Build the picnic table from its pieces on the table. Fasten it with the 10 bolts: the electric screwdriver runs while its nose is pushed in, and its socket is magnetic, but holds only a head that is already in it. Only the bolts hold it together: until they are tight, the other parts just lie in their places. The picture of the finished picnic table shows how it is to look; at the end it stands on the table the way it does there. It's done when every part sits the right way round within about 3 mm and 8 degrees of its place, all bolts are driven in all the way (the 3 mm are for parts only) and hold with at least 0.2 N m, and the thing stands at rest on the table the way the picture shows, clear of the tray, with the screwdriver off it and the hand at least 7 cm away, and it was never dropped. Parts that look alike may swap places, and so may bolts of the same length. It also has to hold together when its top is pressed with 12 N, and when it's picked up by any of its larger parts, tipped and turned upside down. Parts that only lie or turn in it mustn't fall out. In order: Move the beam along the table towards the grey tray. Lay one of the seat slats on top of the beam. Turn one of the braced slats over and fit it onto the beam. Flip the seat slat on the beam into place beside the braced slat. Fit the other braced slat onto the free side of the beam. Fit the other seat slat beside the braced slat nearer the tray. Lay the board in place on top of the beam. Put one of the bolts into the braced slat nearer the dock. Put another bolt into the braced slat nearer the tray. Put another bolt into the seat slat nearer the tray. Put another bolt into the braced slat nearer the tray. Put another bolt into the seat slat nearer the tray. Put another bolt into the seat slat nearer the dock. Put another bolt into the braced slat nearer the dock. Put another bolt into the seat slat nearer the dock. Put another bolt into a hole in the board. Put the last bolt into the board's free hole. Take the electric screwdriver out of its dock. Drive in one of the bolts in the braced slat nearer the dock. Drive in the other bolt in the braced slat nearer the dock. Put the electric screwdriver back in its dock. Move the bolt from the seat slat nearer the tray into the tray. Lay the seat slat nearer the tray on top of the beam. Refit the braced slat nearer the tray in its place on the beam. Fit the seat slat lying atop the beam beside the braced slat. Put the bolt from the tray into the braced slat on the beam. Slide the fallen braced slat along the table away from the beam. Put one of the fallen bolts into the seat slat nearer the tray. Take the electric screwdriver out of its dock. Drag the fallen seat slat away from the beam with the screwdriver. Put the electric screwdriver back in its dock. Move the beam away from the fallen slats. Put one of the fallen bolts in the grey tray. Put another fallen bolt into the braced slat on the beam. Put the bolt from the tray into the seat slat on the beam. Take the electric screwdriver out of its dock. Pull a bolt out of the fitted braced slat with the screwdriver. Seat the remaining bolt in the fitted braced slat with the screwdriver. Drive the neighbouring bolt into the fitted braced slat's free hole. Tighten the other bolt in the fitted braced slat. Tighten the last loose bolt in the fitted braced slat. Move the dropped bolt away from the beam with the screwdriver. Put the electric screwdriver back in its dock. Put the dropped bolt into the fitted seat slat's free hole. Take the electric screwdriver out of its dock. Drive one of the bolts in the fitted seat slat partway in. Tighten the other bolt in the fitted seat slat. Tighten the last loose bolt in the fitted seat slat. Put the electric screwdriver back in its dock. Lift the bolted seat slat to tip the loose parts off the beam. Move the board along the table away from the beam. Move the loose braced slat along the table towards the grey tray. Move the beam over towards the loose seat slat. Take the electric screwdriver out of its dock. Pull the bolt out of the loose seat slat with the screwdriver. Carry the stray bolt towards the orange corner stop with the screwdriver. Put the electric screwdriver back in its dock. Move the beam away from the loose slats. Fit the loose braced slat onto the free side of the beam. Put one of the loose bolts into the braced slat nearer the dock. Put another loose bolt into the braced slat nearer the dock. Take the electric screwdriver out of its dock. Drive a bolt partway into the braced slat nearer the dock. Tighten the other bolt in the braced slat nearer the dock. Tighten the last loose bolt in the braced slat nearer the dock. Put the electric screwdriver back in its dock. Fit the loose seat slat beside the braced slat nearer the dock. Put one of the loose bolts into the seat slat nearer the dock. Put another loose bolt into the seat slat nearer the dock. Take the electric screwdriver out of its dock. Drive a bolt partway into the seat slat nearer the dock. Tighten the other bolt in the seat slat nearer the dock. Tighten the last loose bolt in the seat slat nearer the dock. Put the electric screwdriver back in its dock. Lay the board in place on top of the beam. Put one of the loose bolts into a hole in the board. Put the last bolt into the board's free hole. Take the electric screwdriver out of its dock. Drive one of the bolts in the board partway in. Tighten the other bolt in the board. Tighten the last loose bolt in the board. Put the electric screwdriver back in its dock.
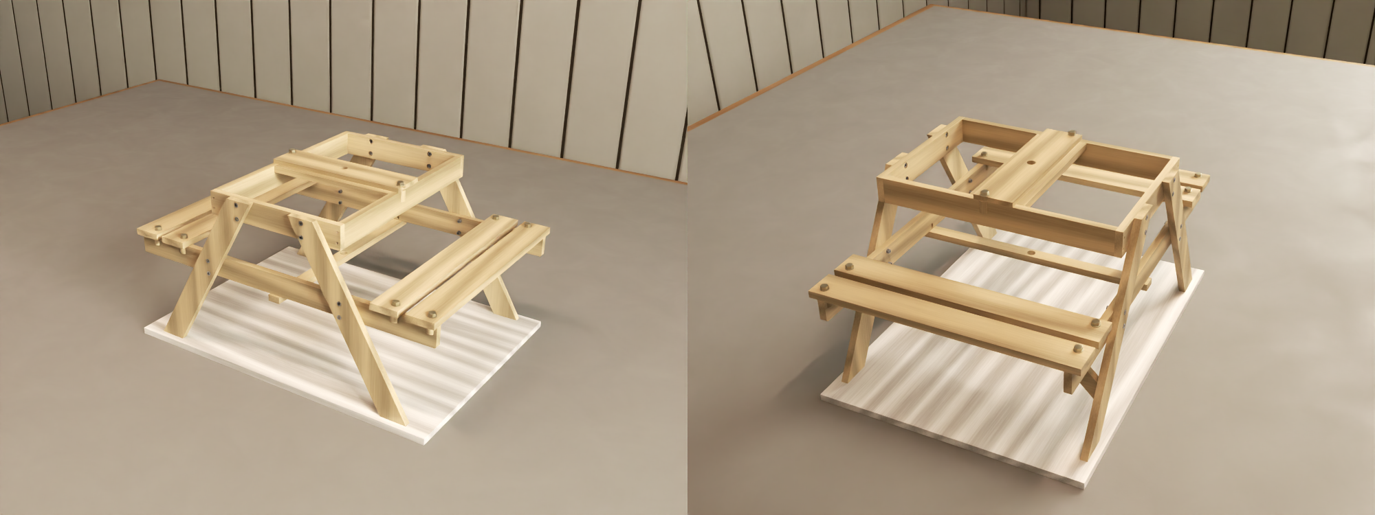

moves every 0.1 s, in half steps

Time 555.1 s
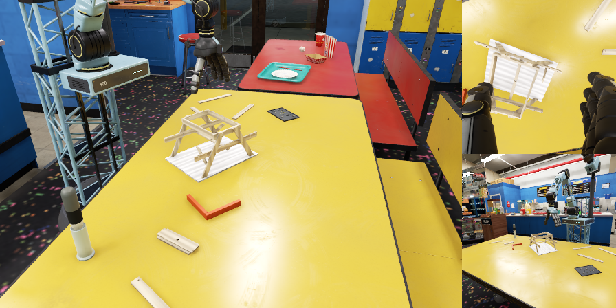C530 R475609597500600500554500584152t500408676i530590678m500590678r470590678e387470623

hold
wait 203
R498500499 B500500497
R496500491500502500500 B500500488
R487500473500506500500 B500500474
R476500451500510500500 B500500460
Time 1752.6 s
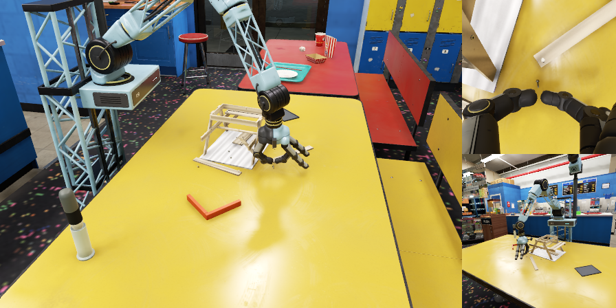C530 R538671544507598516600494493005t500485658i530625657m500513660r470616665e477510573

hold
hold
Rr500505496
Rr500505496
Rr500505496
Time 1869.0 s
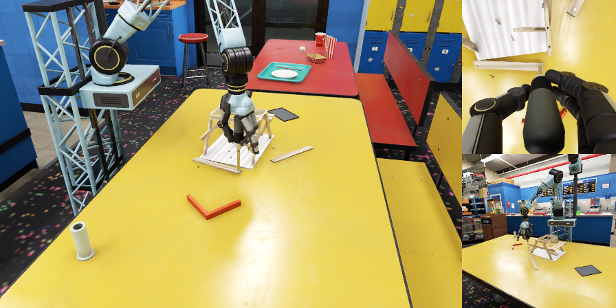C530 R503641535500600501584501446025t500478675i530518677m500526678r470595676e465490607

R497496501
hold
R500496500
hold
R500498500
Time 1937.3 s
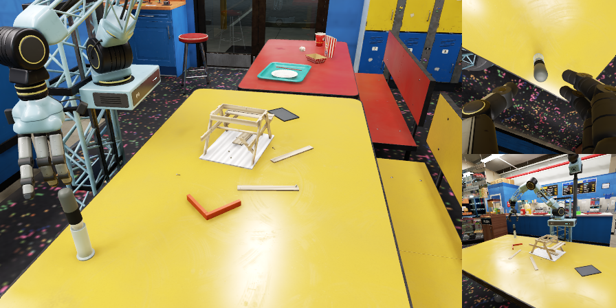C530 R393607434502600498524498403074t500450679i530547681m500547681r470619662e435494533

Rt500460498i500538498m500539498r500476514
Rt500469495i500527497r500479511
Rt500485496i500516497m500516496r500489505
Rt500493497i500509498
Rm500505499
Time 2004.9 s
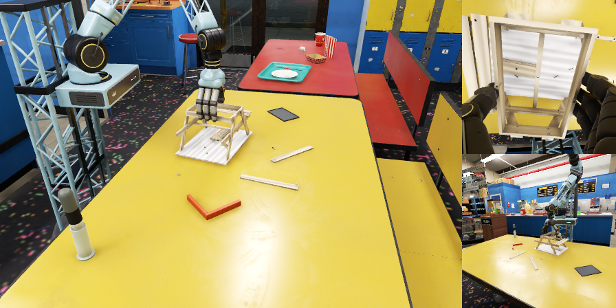C530 R481637595500600500466500406122t500423676i530570678m500568678r470568678e423488655

R500504500502500501500
R500502500
R500502500
R499502502
hold
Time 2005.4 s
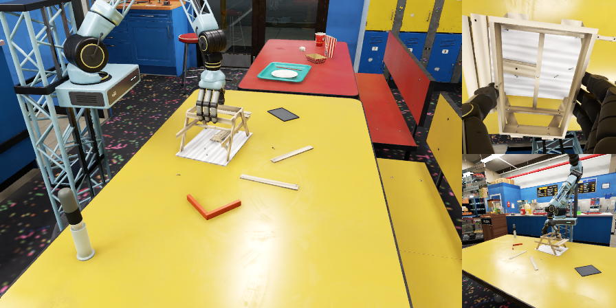C530 R481639595499600500466500406122t500423676i530570678m500568678r470568678e424488654

R500498500
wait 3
R500500500t500511502i500491501m500494501r500494501
Rt500504500i500497500m500498500r500498500
Rt500499500i500501500m500501500r500501500
hold
Ri500501500m500501500r500501500
Rt500500501i500501500m500501500r500501500
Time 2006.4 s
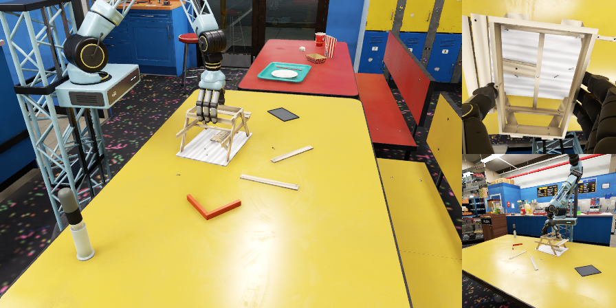C530 R481639595500600500466500406125t500421675i530571677m500570678r470569678e425489655

Rt500498500i500503500m500503500r500503500
Rt500495500i500507500m500507500r500508500
Rt500493500i500509500m500510500r500510500
Rt500494501i500510500m500511500r500512500
Rt500492500i500510500m500509500r500509500
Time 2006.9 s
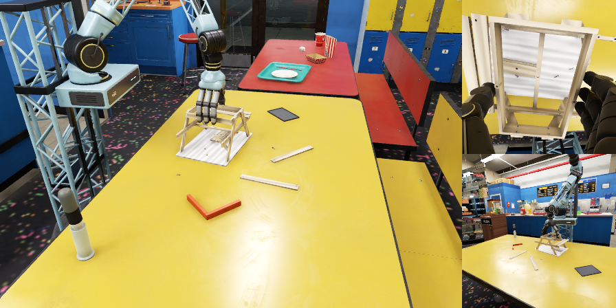C530 R481639595500600501466500406145t500414676i530583677m500582678r470582678e425488654

Rt500496501i500507501m500508500r500508500
Rt500496500i500504501r500505500
hold
Rt500499500
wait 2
R500494500
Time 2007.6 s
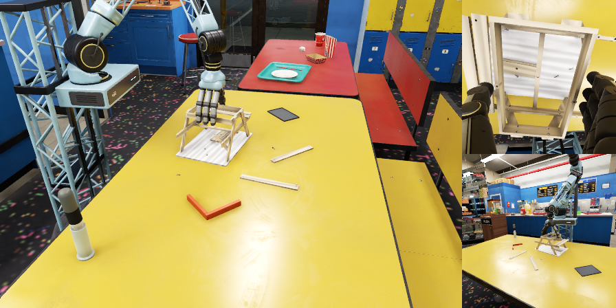C530 R481639595500600501466500406152t500409676i530589678m500588678r470589678e425488654

R500486500e492498507
R500474500
R500464500
R499458497
R500460500
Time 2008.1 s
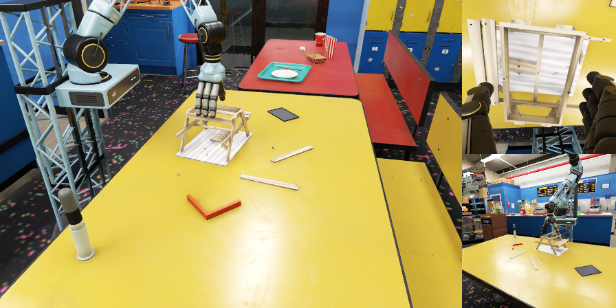C530 R481630595500600501466501406152t500409676i530589678m500588678r470589678e419485655

R500470500
R501480498
R500490500
hold
hold
hold
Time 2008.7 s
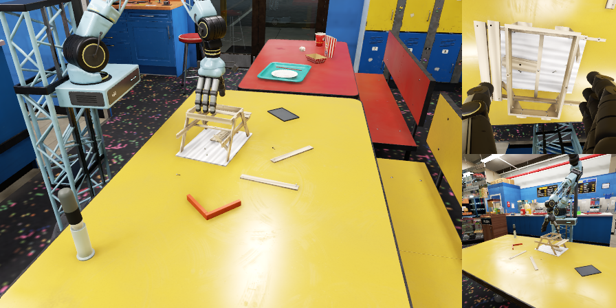C530 R481627595500600501466500406152t500409676i530589678m500588678r470589678e416483655

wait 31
Ri500506497r500506498
Rt500499500i500517492m500501500r500515493
Ri500524488m500502500r500526487
Rt500499500i500530482r500528483
Rt500499500i500520486r500519487
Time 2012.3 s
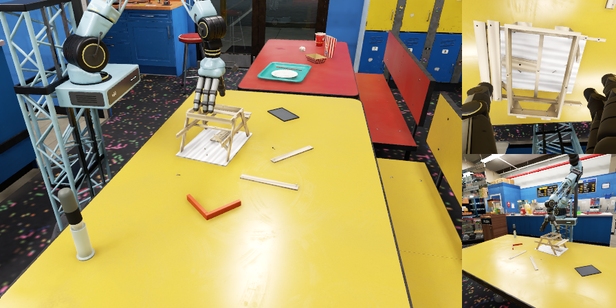C530 R481627595500600501466500406152t500408676i530613666m500590678r470613666e416483655

Ri500512490r500511491
Rr500506495
Ri500503497
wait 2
Ri500503497
Ri500503497
Ri500503497
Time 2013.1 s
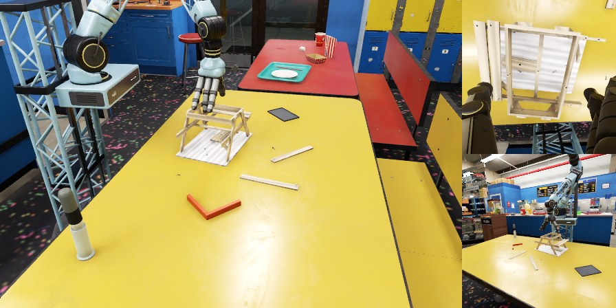C530 R481627595500600501466500406152t500407676i530618663m500590678r470625657e416483655

Ri500503497
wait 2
Ri500506495
Ri500506495
hold
R499500497t500502500i500507493m500498500
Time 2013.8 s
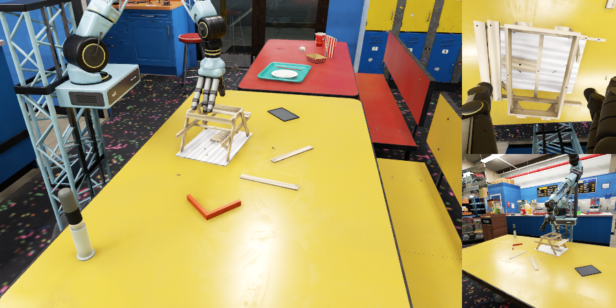C530 R481627595500600501466500406152t500407676i530618663m500590678r470625657e416483655

R499498493t500505500m500494500
R498494487t500508500m500491500
R495492479499500502500t500510500m500490500
R491490470496500503500t500511500m500490500
R490492463t500509500m500490500e507502495
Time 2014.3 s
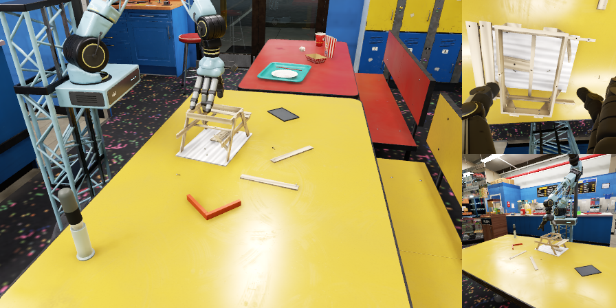C530 R479625589499600499466499406132t500420676i530619662m500576678r470625657e417483653

R489494458498498504500t500507500m500489500
R488500455498498504500t500506499m500489500
R488508455t500506499m500489500
R484512458498500504500t500507499m500489500
R484514458t500508500m500489500
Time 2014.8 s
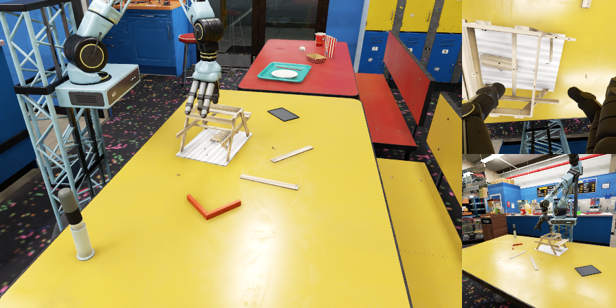C530 R476626577496600498467497406106t500430676i530619662m500559678r470625657e421484649

R486516458498498504500t500509500m500488500
R484518458t500509500m500488499
R481520458498500504500t500509500m500488494
R481522460498500504500t500509500m500489489
R480522462498500504500t500509500m500489485e528516486
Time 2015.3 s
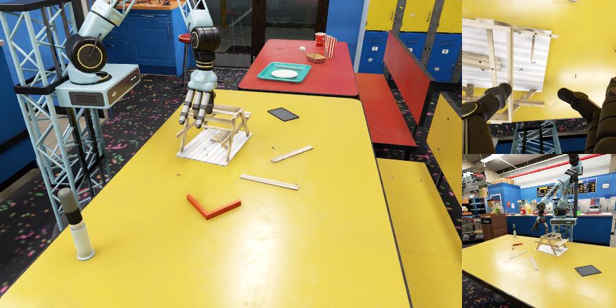C530 R471632566493600497468495405075t500442676i530619662m500540670r470625657e428486642

R480522462t500510500m500490488
R480524465499500502500t500509498m500490493
R480524465498500504500t500510493m500490497
R479524466t500511488m500490499
R477524467501498503500t500511484m500490499
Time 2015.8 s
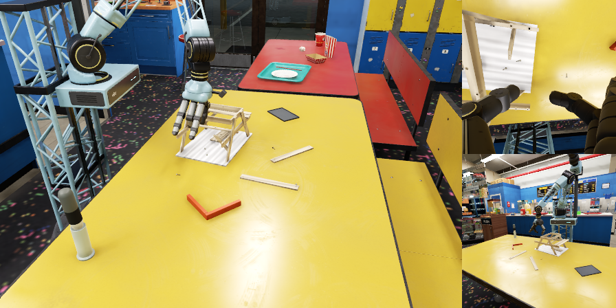C530 R465638557490599497468494405044t500458668i530619662m500525660r470625657e435490636

R475526466500498504500t500511488m500490500
R475526466t500509493m500489500
R476528469499500502500t500508498m500495500
R475528471501500503500t500506500m500495500
R475530471501500503500t500505501m500498500e528522474
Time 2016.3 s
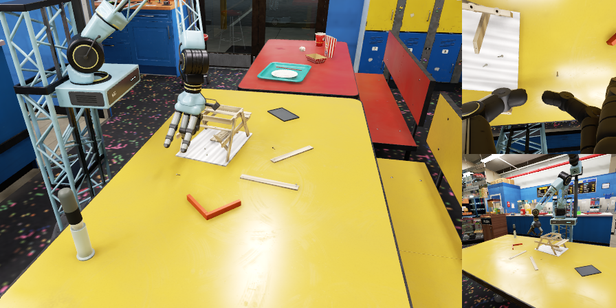C530 R459645549488599497469493405021t500470658i530619662m500515660r470625657e442494628

R474530472501500503500t500507500
R473530474501500503500t500509500
R473532474501500503500t500511500
R474534477501500503500t500502499m500497499
R476534478t500505497i500503497m500490495r500497503
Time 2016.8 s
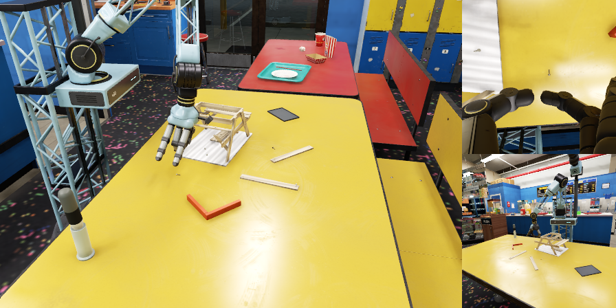C530 R452654542485599498469494405009t500480658i530619662m500513660r470625657e449499619

R476534481501500503500t500509494i500499500m500483489r500493506
R479536484t500511494i500496503m500483489r500491508
R479538484t500508496i500495504m500492495r500492506
R477540483502500501500t500501503i500512490m500510506r500505495
R483538484i500514489r500508493
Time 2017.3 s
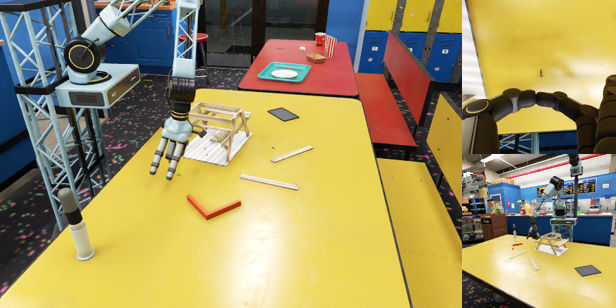C530 R446665536483599499470494405000t500485656i530618663m500506657r470619662e454505609

R490536488i500510491
R496526495i500504496
R501516498
R504506502500500500500
hold
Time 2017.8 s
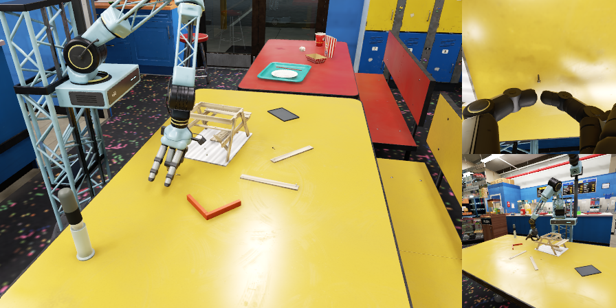C530 R445671536483599500470494405004t500485658i530624657m500512660r470624657e457509604

hold
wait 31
R501502498500498500500
R504508497500492500500
R506518497500488500500
R507526495500486500500e513520493
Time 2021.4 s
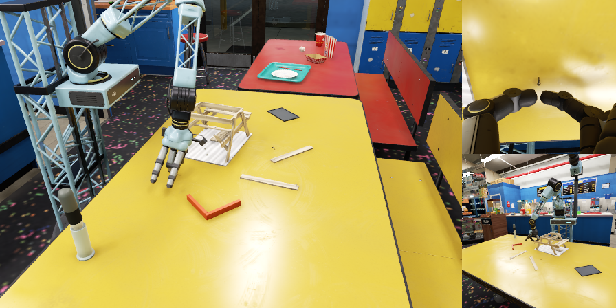C530 R446672535483599499475494403004t500485658i530624657m500512660r470624657e458510603

R506530497500488500500
R502524501498492499500
R498514499
R498506499500500500500
hold
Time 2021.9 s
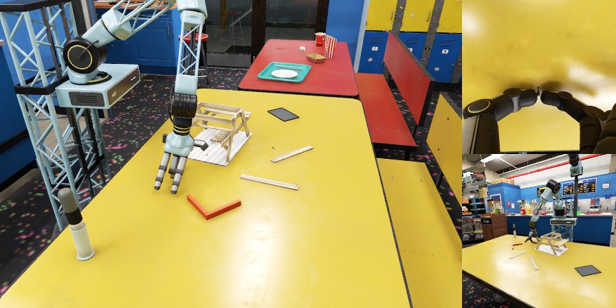C530 R447678535483599497481494402004t500485658i530624657m500512660r470624657e460514601

hold
hold
hold
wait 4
R497500501
hold
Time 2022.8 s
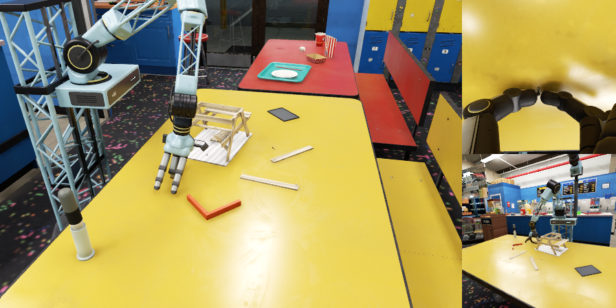C530 R446678535483599497481494402004t500485658i530624657m500512660r470624657e460514601

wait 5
Rt500501500m500499500
Rt500505500m500496500
Rm500495500
R500498500t500505500m500495500
R500494500t500500499i500499501m500499499r500499501
R499488502i500497503r500498502
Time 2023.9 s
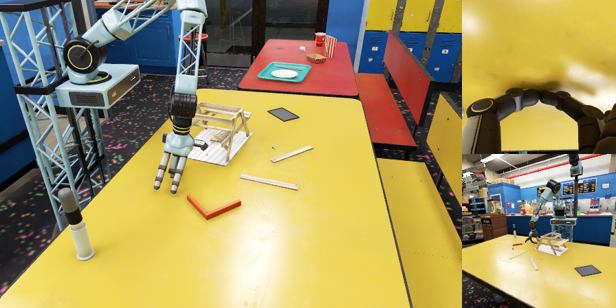C530 R446677535483599497480494402000t500488659i530624657m500510661r470624657e460513601

R497482501i500496503r500496503
R500480500i500496503
R501480498r500497502
R500486500i500499501
R500494500
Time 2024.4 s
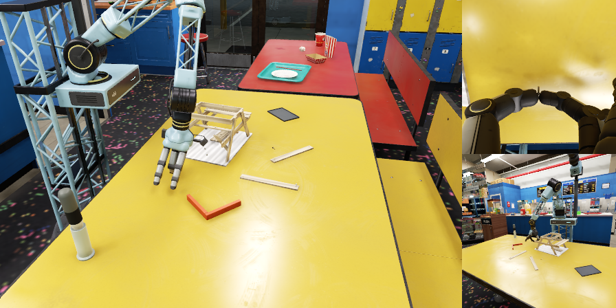C530 R446672535483599497481494402000t500487658i530620661m500510660r470620661e458510603

hold
hold
hold
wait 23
R502496501t500501499i500499501m500498499r500498502
R504486502500498500500i500496503r500496503
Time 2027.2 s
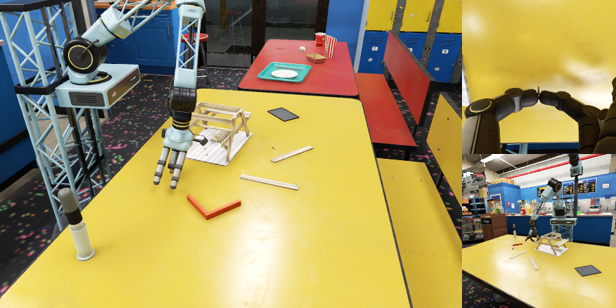C530 R446672535483598497480494402000t500487658i530619661m500510660r470620661e458510604

R506470506501496503500t500502499i500494504r500495504
R511450513503490506500i500494504r500494504
R521432520505486507500i500495503r500495504
R525422525506482510500i500497502
R530416529507478513500i500498502r500498502e472472569
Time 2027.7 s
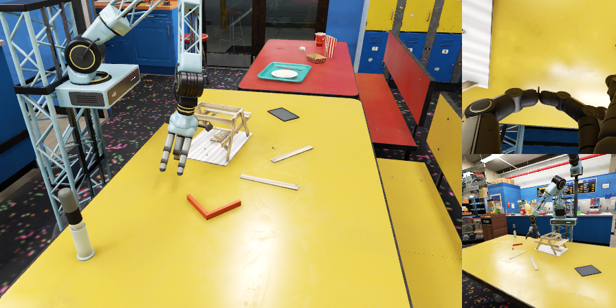C530 R450658539479598498491496400000t500487658i530612666m500510660r470612667e452503615

R536414535508474515500r500498501
R542414541507470517500i500499501
R548422546508468520500
R553430553507464524500e489504567
R557440560505460530500
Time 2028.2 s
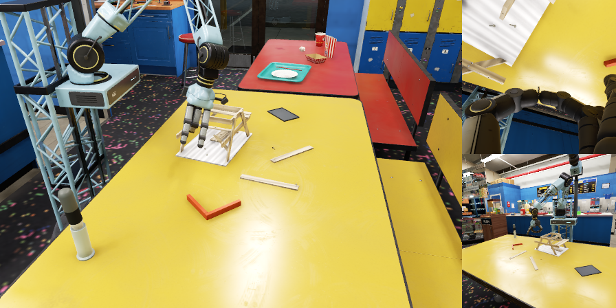C530 R461636550464593496519503402000t500487658i530611668m500510660r470610668e445498632

R560448566501458532500
R564456571498456533500
R568460573494456533500
R568464577489454533500
R565470578487454534500
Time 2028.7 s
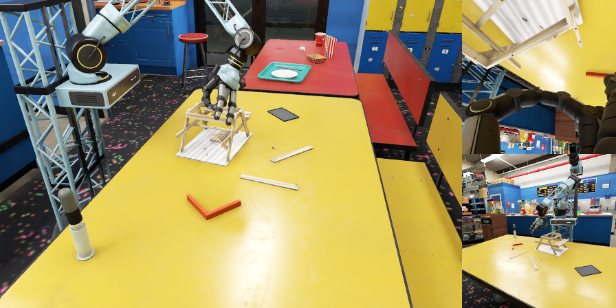C530 R478623569445579473555510417000t500487658i530611668m500510660r470610668e444505652

R564480580482454534500e501564591
R566488581477454531500
R567494583471454528500
R568502582469452524500
R566514581467452519500
